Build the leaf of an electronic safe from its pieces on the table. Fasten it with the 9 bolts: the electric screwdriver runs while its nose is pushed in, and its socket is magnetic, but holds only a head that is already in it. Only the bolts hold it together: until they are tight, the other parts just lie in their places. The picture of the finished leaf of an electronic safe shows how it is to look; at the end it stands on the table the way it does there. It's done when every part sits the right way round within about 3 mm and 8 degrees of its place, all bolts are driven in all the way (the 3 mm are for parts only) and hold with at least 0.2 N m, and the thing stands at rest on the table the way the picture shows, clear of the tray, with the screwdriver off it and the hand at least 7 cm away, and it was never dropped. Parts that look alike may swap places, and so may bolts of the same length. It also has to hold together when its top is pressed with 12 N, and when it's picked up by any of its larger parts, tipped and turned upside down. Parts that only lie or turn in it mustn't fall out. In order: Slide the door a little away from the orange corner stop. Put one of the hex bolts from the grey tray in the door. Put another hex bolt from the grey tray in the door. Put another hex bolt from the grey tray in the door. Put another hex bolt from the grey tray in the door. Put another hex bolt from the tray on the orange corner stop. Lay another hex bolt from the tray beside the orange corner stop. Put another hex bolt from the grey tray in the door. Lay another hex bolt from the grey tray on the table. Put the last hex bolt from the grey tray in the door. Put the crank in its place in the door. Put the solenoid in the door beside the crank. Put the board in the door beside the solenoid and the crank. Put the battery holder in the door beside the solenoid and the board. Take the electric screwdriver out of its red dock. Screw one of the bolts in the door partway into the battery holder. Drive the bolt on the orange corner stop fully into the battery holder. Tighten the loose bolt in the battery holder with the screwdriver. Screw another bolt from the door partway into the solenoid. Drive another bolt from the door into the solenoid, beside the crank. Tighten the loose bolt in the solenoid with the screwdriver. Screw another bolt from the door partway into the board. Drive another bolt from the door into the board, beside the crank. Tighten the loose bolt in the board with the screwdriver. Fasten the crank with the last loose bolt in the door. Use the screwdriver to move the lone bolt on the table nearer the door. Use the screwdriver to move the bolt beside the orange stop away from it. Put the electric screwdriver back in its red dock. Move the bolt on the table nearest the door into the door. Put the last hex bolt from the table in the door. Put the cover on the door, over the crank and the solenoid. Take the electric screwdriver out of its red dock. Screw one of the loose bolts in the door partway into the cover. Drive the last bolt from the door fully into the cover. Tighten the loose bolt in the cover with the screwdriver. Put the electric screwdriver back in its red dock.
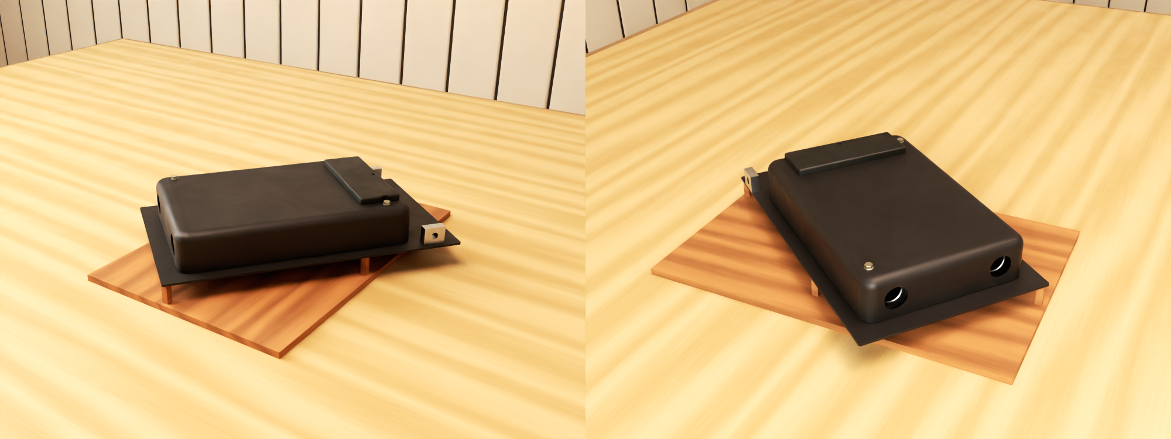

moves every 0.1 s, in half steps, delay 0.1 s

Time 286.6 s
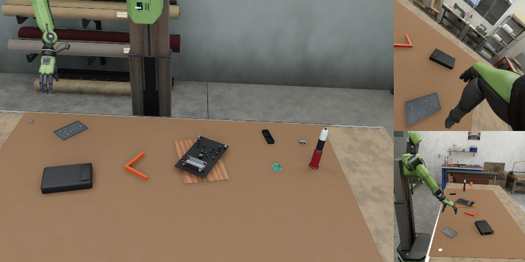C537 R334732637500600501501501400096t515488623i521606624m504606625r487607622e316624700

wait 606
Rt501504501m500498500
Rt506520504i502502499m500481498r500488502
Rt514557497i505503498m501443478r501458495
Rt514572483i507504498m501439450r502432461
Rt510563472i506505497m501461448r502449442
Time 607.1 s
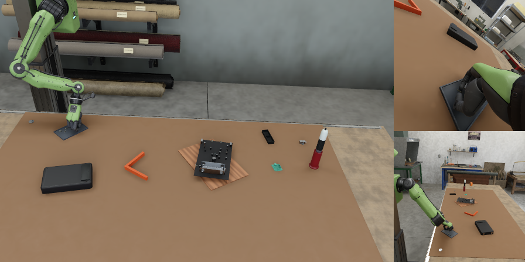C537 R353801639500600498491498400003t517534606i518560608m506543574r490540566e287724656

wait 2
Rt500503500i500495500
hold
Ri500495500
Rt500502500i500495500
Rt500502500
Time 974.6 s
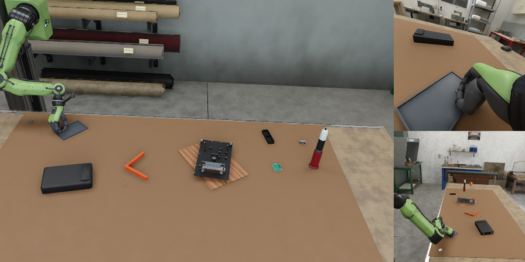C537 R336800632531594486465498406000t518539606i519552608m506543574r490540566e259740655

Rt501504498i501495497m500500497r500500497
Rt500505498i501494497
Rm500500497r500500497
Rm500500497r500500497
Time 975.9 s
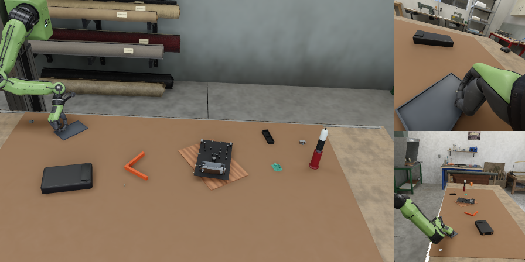C537 R336798632531594485465496406000t518539606i519551608m507544563r490542557e259740654

R500470500494500499500
R502462501493500500500
R502468501
R502482501497500501500
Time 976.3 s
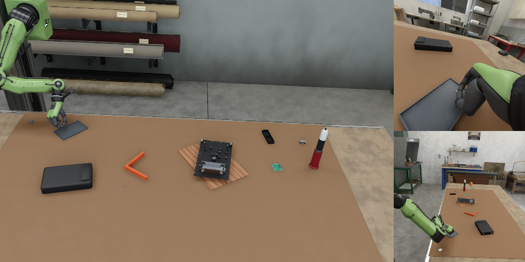C537 R336792632531593481465493407000t518539606i519551608m507545563r490543556e259737652

hold
R500500500
hold
hold
hold
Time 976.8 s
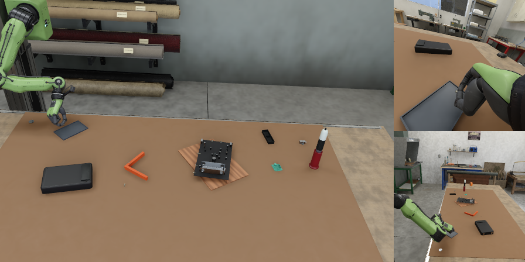C537 R336790632531593480465491407000t518539606i519551608m507545563r490543556e259736651

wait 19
R509496494499500502500
R525492478497498505500
R544484459494496510500
R559476442493494515500t501506496
R564466434492492516500
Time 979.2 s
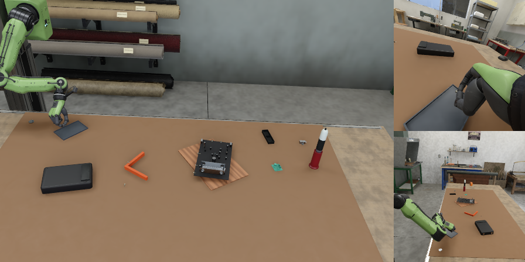C537 R342788626527594478467487406000t518539606i519551608m507545563r490543556e267738651

R565458429493492519500
R563450428496494521500
R562444430500494523500
R557438430502494523500
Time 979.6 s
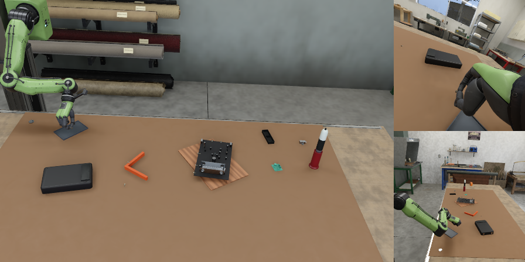C537 R356780612514596476474480405000t518539606i519551608m507545563r490543556e283738651

R552434431505492522500
R546430432510492522500
R540426435513490524500
R533424443517488522500
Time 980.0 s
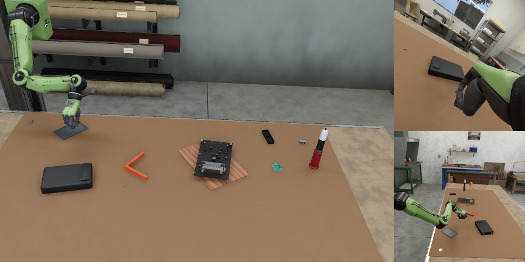C537 R365768600501598481482481403000t518539606i519551608m507545563r490543556e296733650

R526428455521486520500
R516444470517488515500
R506472487i501496498
R499492497
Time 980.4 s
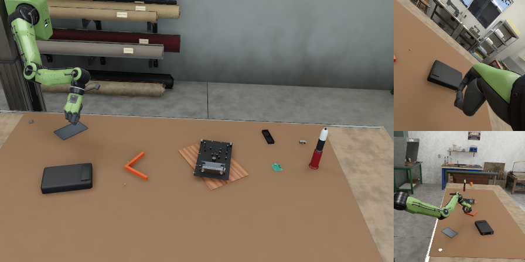C537 R370755591488599494492493401000t518539606i519551608m507545563r490543556e311723650

hold
hold
R500500500500500500500
B501500500
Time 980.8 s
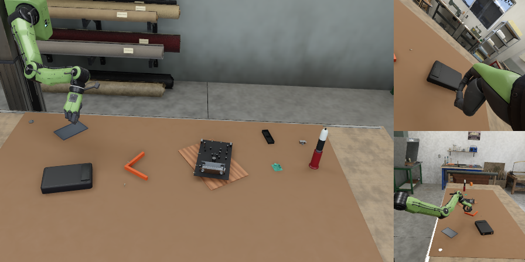C537 R370754590487599494493493400000t518539606i520551608m507545563r490543556e311723650

B504500500
B510500500
B517500500
B523500500
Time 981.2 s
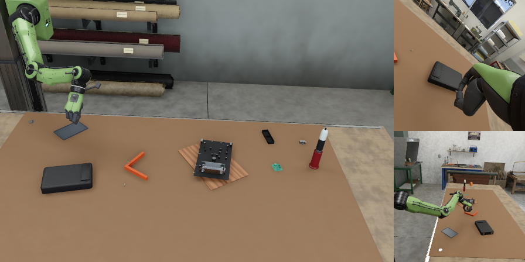C537 R373753590487599494493493400000t518539606i520551608m507545563r490543556e315723650

B529500501
R502500501 B535500501
R503500502 B540500501
R502500501 B545500500
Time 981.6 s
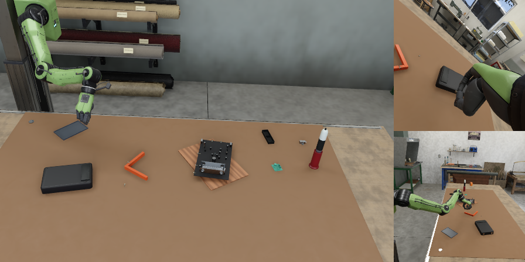C537 R385753590487599494493493400000t518539606i520551608m507545563r490543556e324723650

B551500500
R500500500 B556500500
B560500501
R503502502 B564500501
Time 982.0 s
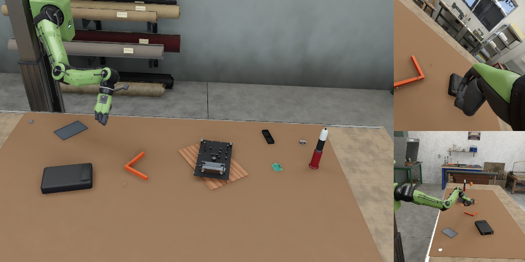C537 R410754590487599494493493400000t518539606i520551608m507545563r490543556e351723649

R503500502 B567500501
B570500501
B573500501
B575500501
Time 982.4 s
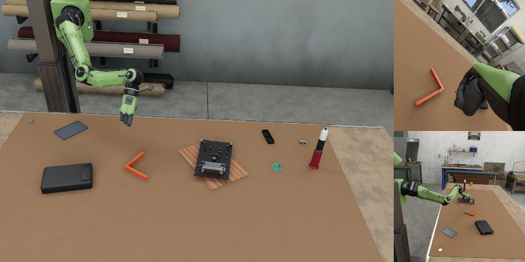C537 R436754590488599494494494400000t518539606i520551608m507545563r490543556e373723649

B576500501
B577500501
B578500501
R500500500t501507496 B578500501
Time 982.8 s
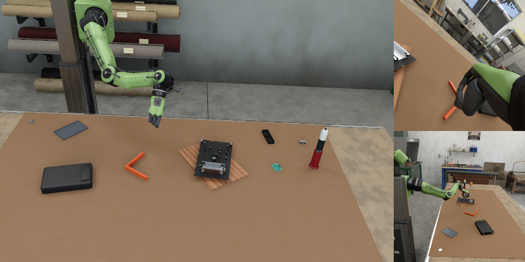C537 R468754590488599494494494400000t518539606i520551608m507545563r490543556e404723649

B577500501
B577500501
B575500501
B573500501
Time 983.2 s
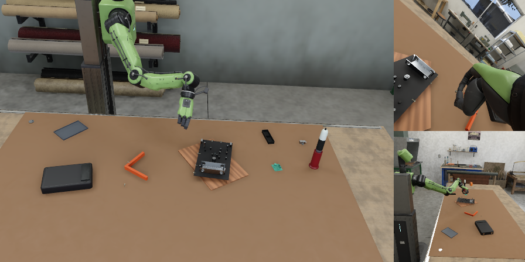C537 R500754591488599494494494400000t518539606i520551608m507545563r490543556e437723649

B570500501
R498498499 B567500500
B563500500
B560500500
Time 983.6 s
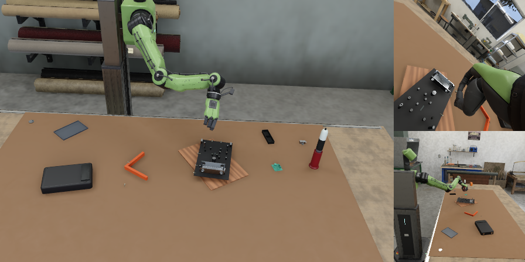C537 R529754591487599494494494400000t518539606i520551608m507545563r490543556e466723649

B555500501
B551500501
R499500502 B546500501
B540500500
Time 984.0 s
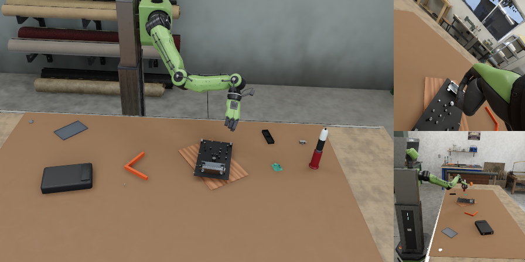C537 R552754591487599494494494400000t518539606i520551608m507545563r490543556e490723649

B535500500
R497498501 B529500500
B523500501
R498498499 B517500500
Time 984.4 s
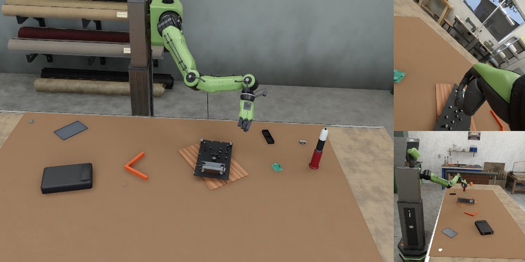C537 R566754591487599494494494400000t518539606i520551608m507545563r490543556e505723649

B511500500
B504500498
R492498495500502500500 B500500489
R475498479499506502500 B500500474
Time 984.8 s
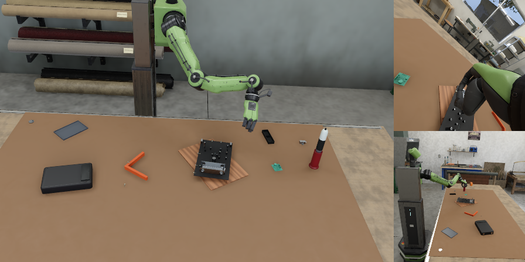C537 R568754590487599494493493400000t518539606i520551608m507545563r490543556e509723649

R457500459497512505500 B500500462
R457502458499512506500 B500500463
R480500482499506502500 B500500477
R519498516499496497500
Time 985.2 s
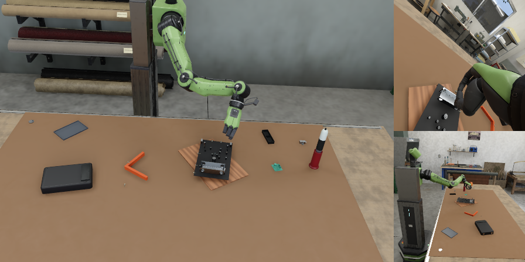C537 R545754574483598496478492403000t518539606i520551608m507545563r490543556e498721643

R545498540500488496500
R544500537502488496500
R525500521
R510500507501496498500
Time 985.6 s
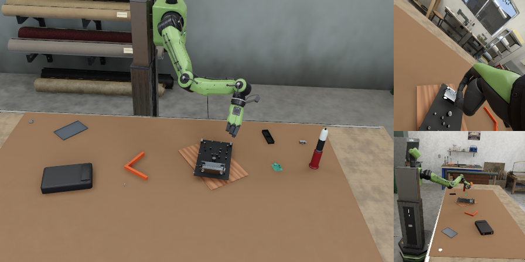C537 R551754580486599495484493402000t518539606i520551608m507545563r490543556e498723644

hold
hold
hold
hold
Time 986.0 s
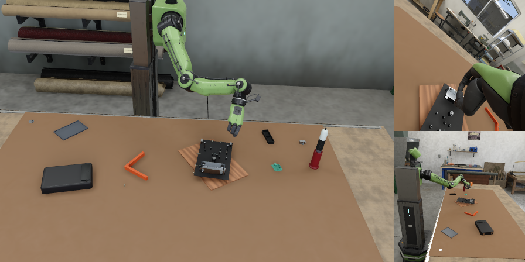C537 R552754580487599495485493401000t518539606i520551608m507545563r490543556e498723644

hold
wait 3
Rt501507495
hold
hold
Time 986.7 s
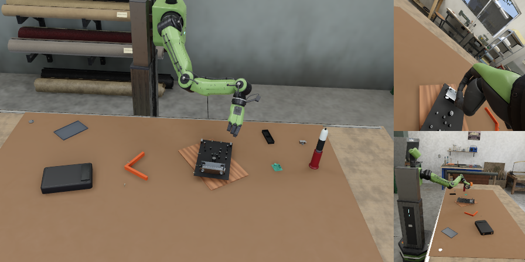C537 R552754580487599495485493401000t518539606i520551608m507545563r490543556e498723644

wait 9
Ri500497499
hold
hold
hold
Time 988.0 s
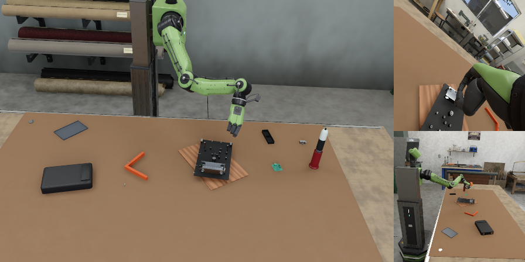C537 R552754580487599495485493401000t518539606i519552608m507545563r490543556e498723644

Ri501495497
Rt500503499i501493495
hold
hold
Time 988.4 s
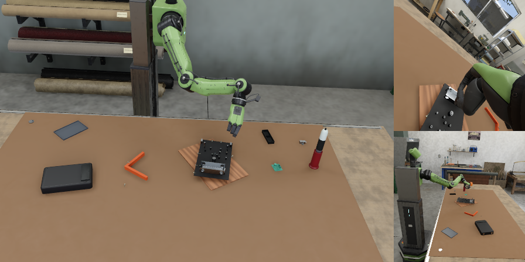C537 R552754580487599495485493401000t518541604i519551608m507545562r490543556e498723644

Rt500504499
hold
hold
hold
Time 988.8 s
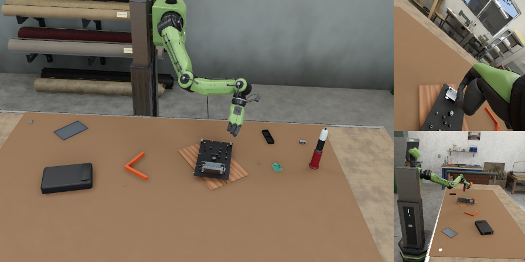C537 R552754580487599495485493401000t518541605i519550607m507545562r490543556e498723644

Rt501504498
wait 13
R501518498
R502540496500498500500
R502566496501498498500
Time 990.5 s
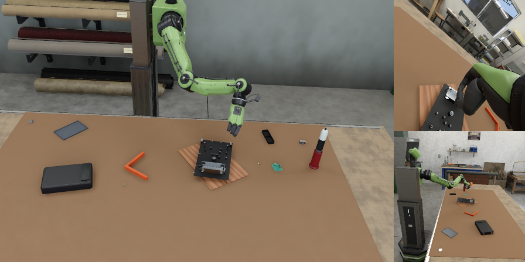C537 R552755580487599495485493401000t518541605i519550607m507545562r490543556e498723645

R502580496
R499586497502498496500
R496584498500498496500
R495574502500498496500
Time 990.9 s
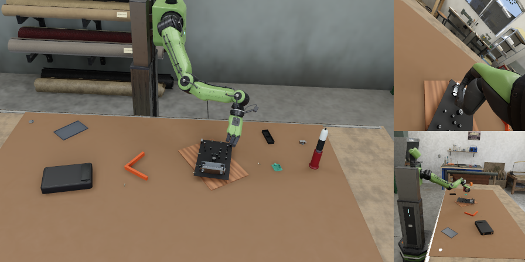C537 R552770579488599496486495401000t518541605i519550607m507545562r490543556e498728647

R493560505
R495548506501500498500
R496540507501500498500
R498524504
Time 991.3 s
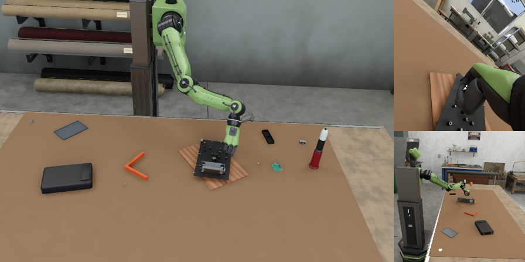C537 R551783580490599497487495401000t518541605i519550607m507545562r490543556e497732650

hold
R500500500500500500500
R500500500
hold
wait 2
